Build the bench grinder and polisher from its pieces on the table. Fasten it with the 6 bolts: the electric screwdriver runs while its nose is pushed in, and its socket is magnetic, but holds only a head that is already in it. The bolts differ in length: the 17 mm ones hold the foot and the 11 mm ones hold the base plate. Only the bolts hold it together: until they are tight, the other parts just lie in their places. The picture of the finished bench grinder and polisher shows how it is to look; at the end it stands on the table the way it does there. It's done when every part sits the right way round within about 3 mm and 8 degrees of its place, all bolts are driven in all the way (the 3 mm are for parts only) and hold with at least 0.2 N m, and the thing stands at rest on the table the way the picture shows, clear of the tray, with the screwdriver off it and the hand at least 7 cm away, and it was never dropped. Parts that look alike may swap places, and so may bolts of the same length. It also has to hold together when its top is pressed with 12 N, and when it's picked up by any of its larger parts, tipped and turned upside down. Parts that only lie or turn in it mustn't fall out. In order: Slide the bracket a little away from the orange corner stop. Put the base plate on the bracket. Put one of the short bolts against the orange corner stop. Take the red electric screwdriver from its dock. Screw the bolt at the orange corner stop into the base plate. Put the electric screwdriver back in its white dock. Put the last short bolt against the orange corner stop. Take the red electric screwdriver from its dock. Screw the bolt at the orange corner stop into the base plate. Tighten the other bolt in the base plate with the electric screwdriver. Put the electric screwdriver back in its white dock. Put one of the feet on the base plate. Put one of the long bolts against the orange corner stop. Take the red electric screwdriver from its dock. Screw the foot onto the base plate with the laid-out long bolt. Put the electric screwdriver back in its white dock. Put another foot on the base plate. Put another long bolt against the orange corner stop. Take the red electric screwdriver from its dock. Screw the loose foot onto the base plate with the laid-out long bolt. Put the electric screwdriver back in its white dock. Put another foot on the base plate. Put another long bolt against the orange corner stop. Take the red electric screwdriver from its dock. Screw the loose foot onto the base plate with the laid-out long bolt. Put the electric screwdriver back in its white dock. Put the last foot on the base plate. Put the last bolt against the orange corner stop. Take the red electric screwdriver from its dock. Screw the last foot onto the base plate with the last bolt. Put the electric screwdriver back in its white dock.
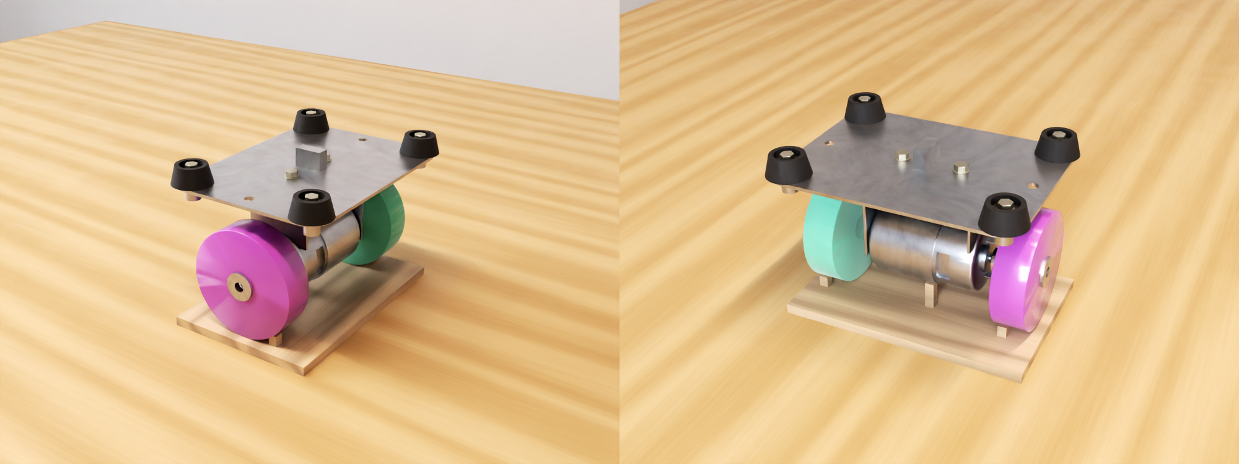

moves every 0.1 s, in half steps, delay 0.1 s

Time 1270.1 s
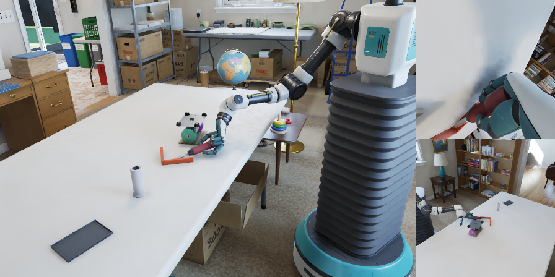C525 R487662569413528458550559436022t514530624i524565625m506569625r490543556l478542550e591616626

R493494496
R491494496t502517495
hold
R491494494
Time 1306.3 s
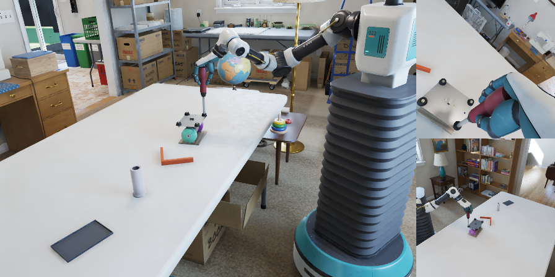C525 R489606622492600496401492514021t515530624i524564625m506568625r490543556l478542550e581596655

hold
hold
hold
hold
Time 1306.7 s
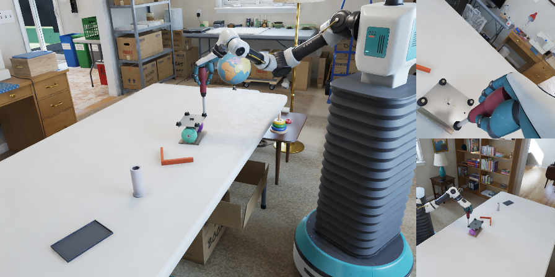C525 R489606622492600496401492514021t515530624i524564625m506568625r490543556l478542550e581596655

hold
hold
hold
R502502498t500527489i498488496m500484494
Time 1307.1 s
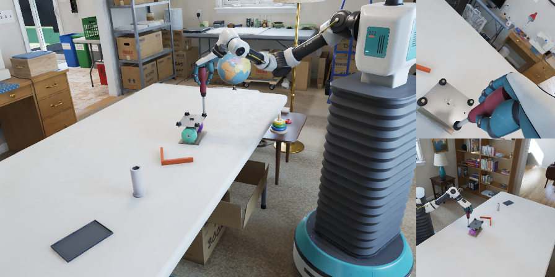C525 R489606622492600496401492514021t515530624i524564625m506568625r490543556l478542550e581596655

R502494498t500525491i498489497m500485495
R502488498t499524492i498490497m500486495
R502482498t499523492
R502472498t500522492i498491497m500487495
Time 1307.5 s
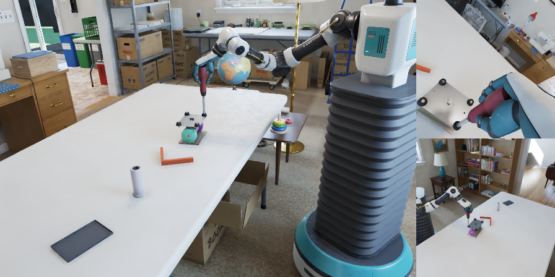C525 R489605622493600496401493514022t514529624i524564625m506568626r490543556l478542550e580596654

R504462499
R503460495500498500500t501521493
R497470485500494498500i499492498
R488480469499488496500
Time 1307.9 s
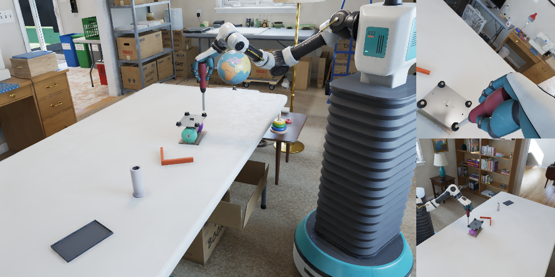C525 R489599622493600496401493513022t513529624i523563625m506569626r490543556l478542550e577594651

R479488451497482495500
R475490432495474495500
R475490411495466495500t502521493
R481486400496464497500
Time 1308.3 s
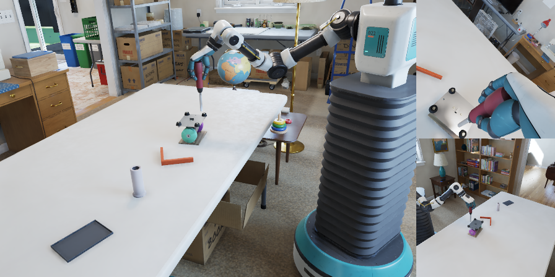C525 R484598610498600492400498497022t513529624i524563625m507569626r490543556l478542550e571594635

R487482395498464500500
R491476394498464502500
R497472395497464504500
R501466396499464504500t503521493
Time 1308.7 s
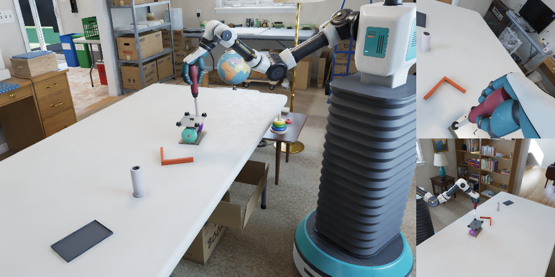C525 R480595587502600491404499471022t513529624i524563625m507569626r490543556l478542550e568588615

R504464399499464504500
R509462406499468506500
R512466421501474506500
R512472439501480506500
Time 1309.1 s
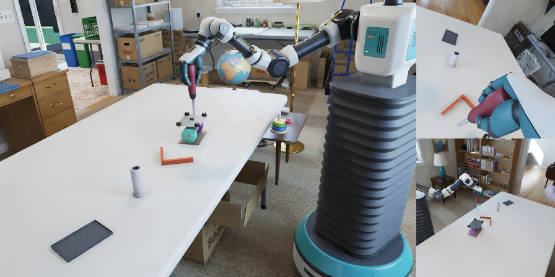C525 R481589567501600491414496448022t514529624i524563625m507568626r490543556l478542550e566581601

R510478461501486504500
R506484481500492502500
R504490493
R504494499
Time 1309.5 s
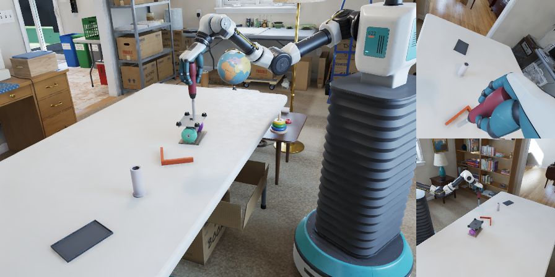C525 R481586560500600492420495441022t514529624i524563625m507568626r490543556l478542550e567578598

hold
hold
hold
hold
B501500500
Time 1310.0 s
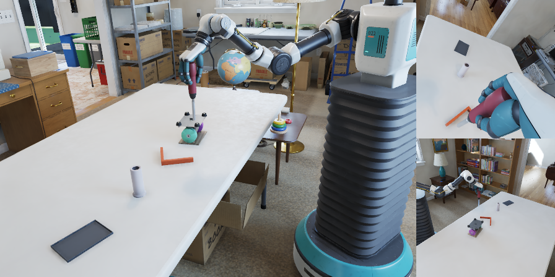C525 R482586559500600491420495441022t514529624i524563625m507568626r490543556l478542550e567578598

Rt503521493 B504501500
B510503500
B516504500
B522506500
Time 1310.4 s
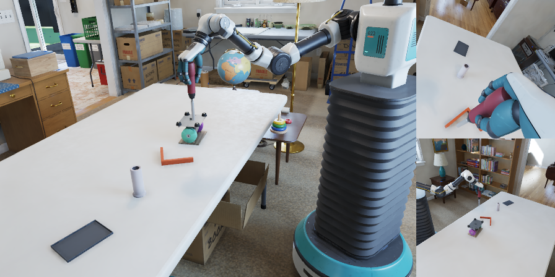C525 R479586557500600491420494441022t515529624i524563625m507568626r490543556l478542550e564578594

B527507500
B532508500
B536509501
B540511501
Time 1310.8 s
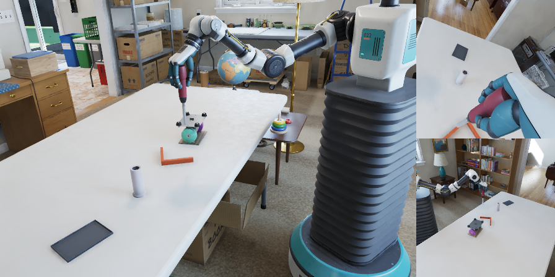C525 R470586545500600491420495441022t515529624i524563625m507568626r490543556l478542550e555578583

B543512500
B544512500
Rt501521493 B546512500
B546512501
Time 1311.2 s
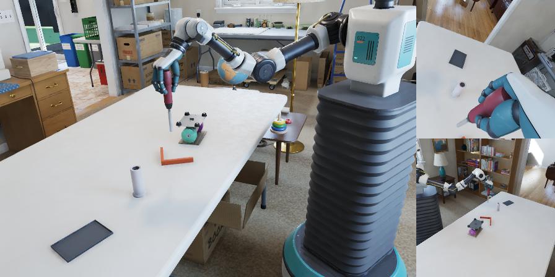C525 R458586529500600491420495441022t515529624i524563625m507568626r490543556l478542550e543578568

B546512501
B545512500
B544511500
B540510500
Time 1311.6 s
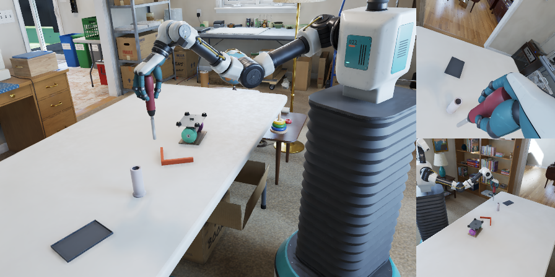C525 R446586513500600491420495441022t515529624i524563625m507568626r490543556l478542550e531579552

B536510501
B533509500
B528507500
B523506500
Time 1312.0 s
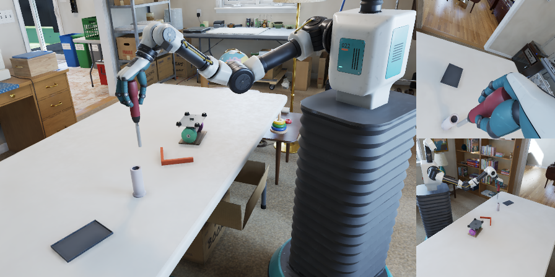C525 R436586501500600491420495441022t515529624i524563625m507568626r490543556l478542550e521579540

B517505501
B512503500
hold
hold
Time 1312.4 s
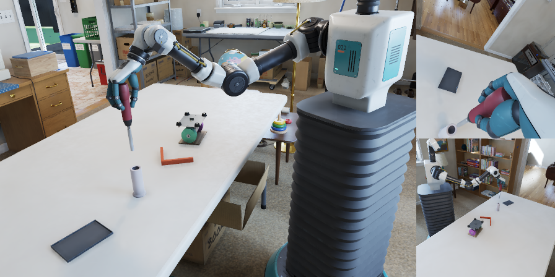C525 R433586497500600491420495440022t515529624i524563625m507568626r490543556l478542550e518579536

hold
hold
hold
hold
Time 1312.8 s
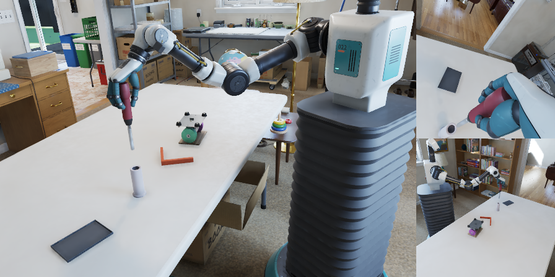C525 R433586498500600491420495440022t515529624i524563625m507568626r490543556l478542550e518578536

hold
hold
hold
hold
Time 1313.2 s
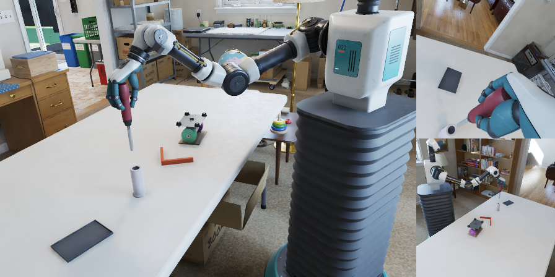C525 R433586497500600491420495440022t515529624i524563625m507568626r490543556l478542550e518578536

hold
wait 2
R504502501
R505510503
R505520503
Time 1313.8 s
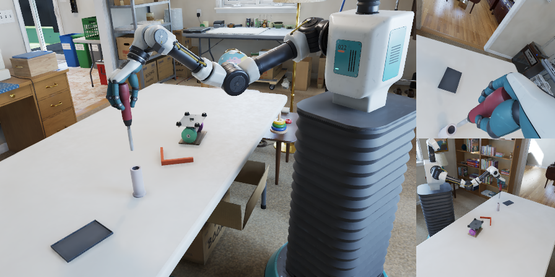C525 R433587497500600491420495440022t515529624i524563625m507568626r490543556l478542550e518580536

R505526503
R506532501500500502500
R506534501
R504530501
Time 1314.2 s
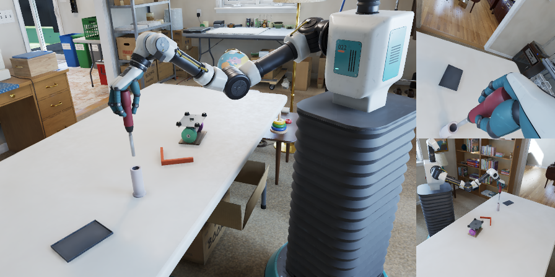C525 R433594498499600491420494441022t515529624i524563625m507568626r490543556l478542550e520585538

R504520501
R504512501
R504506501
hold
